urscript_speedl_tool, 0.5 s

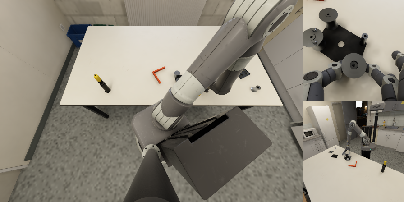R 347 729 459, -23 78 57, 91 -4 42, 26, tips 0 -26 175, 30 94 176, 0 23 178, -30 95 176. Base. Head -30 68. Camera 764, 0 93 37, 100 0 0

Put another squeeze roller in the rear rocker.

speedl(in_tool([-0.005, -0.001, 0.004, 0.00, 0.00, 0.00]), a=5)
rq_move(236)
set_thumb([0.000, 0.000, 0.000])
set_index([0.000, 0.000, 0.000])
set_middle([0.000, 0.000, 0.000])
set_ring([0.000, 0.000, 0.000])
set_base([0.000, 0.000, 0.000])
set_head([0.00, 0.00])
